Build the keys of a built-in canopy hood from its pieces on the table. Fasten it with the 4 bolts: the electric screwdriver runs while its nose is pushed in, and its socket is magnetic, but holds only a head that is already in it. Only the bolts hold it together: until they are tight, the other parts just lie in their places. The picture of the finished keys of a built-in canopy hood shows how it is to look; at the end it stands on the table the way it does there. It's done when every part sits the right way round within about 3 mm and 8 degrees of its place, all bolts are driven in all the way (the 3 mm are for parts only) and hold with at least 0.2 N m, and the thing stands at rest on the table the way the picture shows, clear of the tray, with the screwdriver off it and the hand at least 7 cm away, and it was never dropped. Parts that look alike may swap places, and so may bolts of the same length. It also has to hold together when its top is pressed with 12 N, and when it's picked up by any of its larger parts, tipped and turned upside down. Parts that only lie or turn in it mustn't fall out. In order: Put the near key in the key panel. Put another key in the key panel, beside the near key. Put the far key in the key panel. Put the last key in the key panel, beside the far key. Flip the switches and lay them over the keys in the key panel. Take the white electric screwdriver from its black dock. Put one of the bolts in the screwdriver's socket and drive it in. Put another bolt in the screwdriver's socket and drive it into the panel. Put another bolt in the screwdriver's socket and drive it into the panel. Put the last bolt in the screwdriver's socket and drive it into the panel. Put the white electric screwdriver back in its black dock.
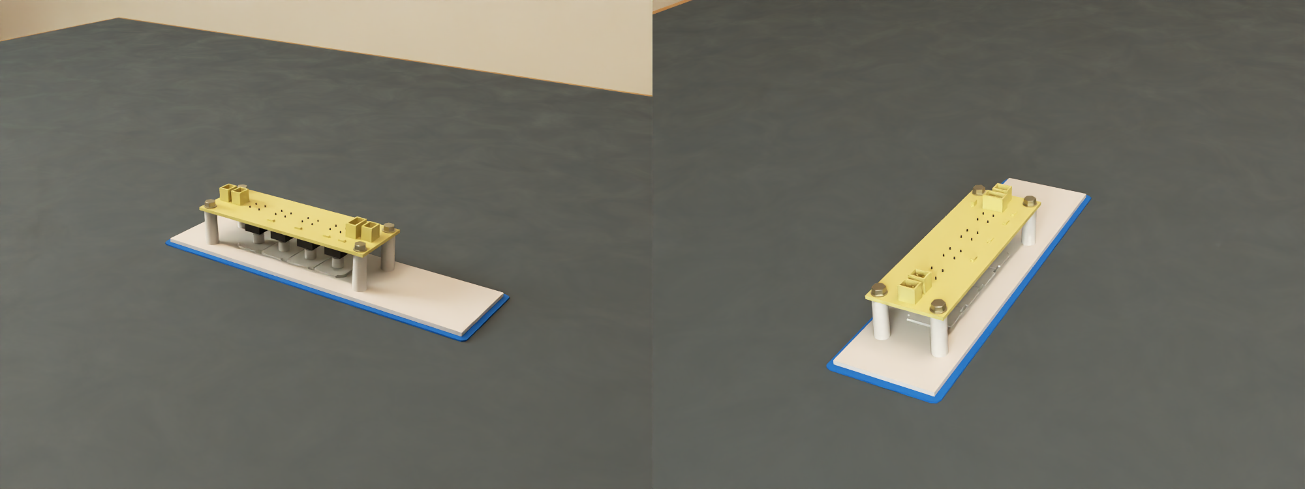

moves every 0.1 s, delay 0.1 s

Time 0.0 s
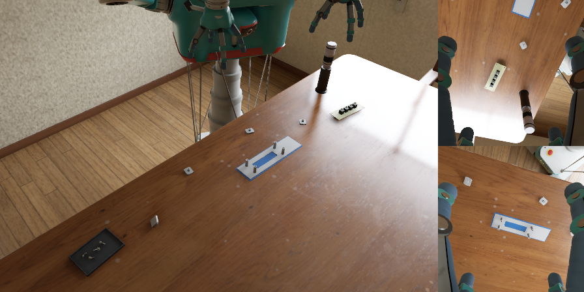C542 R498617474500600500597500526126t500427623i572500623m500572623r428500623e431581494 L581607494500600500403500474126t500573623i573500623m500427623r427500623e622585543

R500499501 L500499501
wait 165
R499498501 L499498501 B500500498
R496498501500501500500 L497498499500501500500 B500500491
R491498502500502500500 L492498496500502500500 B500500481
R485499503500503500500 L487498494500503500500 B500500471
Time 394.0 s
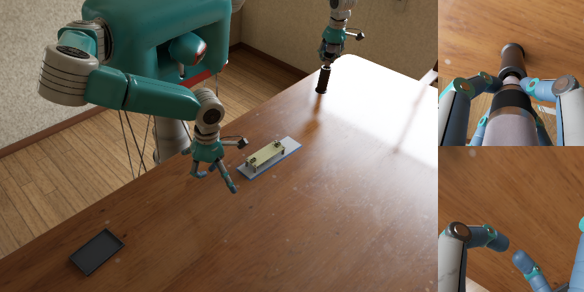C542 R494673415500600501430501429010t500488611i595500610m500512611r406500610e432587394 L601668559500600502531502405026t500521621i520500622m500481622r481500622e566590617

L500504500i458506459m503535472r540508464
L500501501i458506460m503535472r541508464
Li458506460m503535472r541508464
Li458506460m503535472r541508464
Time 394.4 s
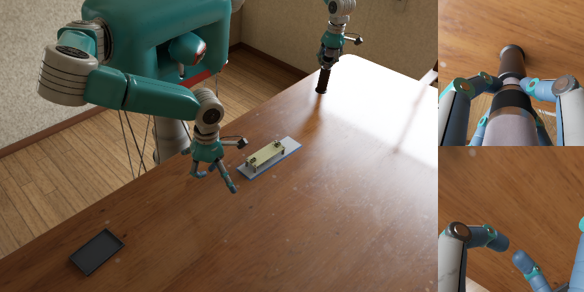C542 R494673415500600501430501429010t500488611i595500610m500512611r406500610e432587394 L601671559500600502531502405026t500521621i520500622m500481622r481500622e567591616

L501499500i458506460m503535472r541508464
Li458506460m503535472r541508464
Li458506460m503535472r541508464
L501500501t500486493i473503483m502520488r526505484
Lt500501500i499500500m500501500r501500500
Lt500501500i501500500m500499500r499500500
Lt500502500i502500500m500498500r498500500
Lt500503500i503500500m500497500r498500500
Lt500508501i509500500m500490500r491500500
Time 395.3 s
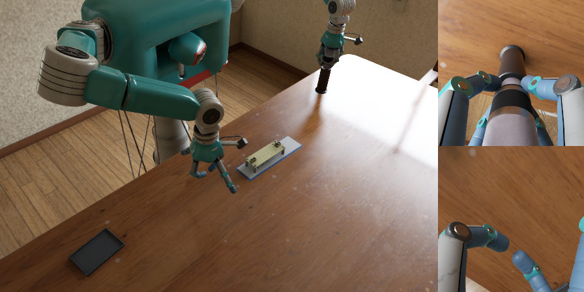C542 R494673415500600501430501429010t500488611i595500610m500512611r406500610e432587394 L601671559500600502531502405031t500523622i522500623m500478623r478500623e567591616

Lt500518501i518500500m500479500r480500500
Lt500525501i524500500m500475500r473500499
Lt500521501i522500500m500478500r478500500
Lt500512500
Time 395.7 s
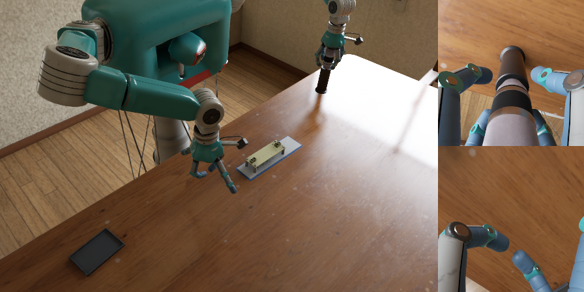C542 R494673415500600501430501429010t500488611i595500610m500512611r406500610e432588394 L601671559500600502531502405065t500540623i537500623m500462623r461500623e567591616

hold
hold
L499497501m500499500
L499492501
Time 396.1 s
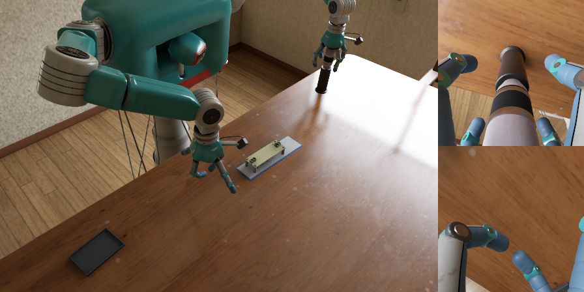C542 R494673415500600501430501429010t500488611i595500610m500512611r406500610e432587394 L601671559500600502531502405090t500552623i551500623m500449623r449500623e566591616

L500483500
L500472500
L499463501
L499457501
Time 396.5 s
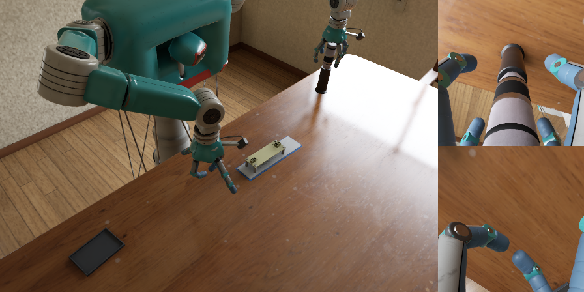C542 R494673415500600501430501429010t500488611i595500610m500512611r406500610e432587394 L601664559500600502531502405090t500551623i551500623m500448623r448500623e565589617

L499456500
L500460501
L500469501
L500478500
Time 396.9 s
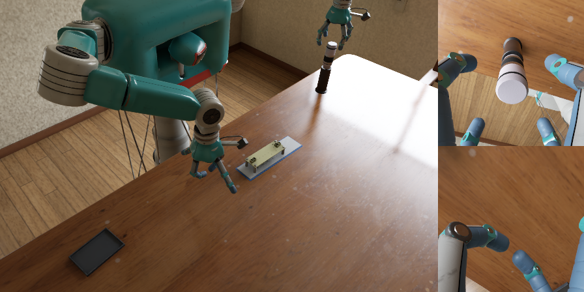C542 R494673415500600501430501429010t500488611i595500610m500512611r406500610e432587394 L601647559500600502531502405090t500552623i551500623m500448623r448500623e562585619

L499487500e500503500
hold
hold
L500498501
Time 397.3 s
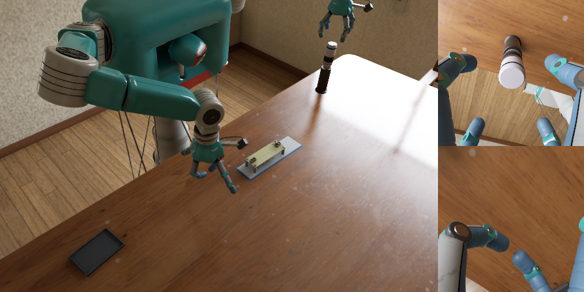C542 R494673415500600501430500429010t500488611i595500610m500512611r406500610e431588394 L601641559500600502531502405090t500552623i551500623m500448623r448500623e562586619

hold
hold
hold
hold
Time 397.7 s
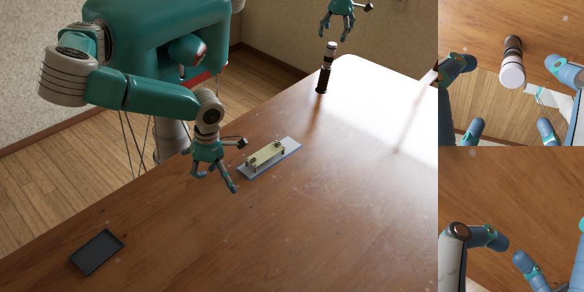C542 R494673415500600501430501429010t500488611i595500610m500512611r406500610e431588394 L601641559500600502531502405090t500552623i551500623m500448623r448500623e562586619

hold
hold
hold
hold
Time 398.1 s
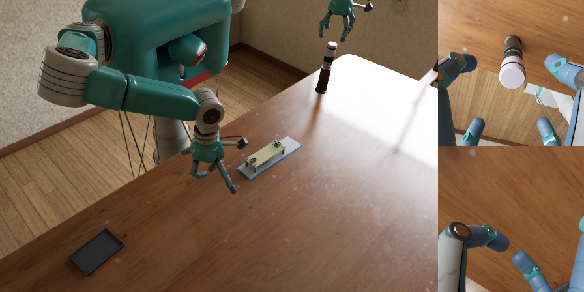C542 R494673415500600501430501429010t500488611i595500610m500512611r406500610e431588394 L601641559500600502531502405090t500552623i551500623m500448623r448500623e562586619

done
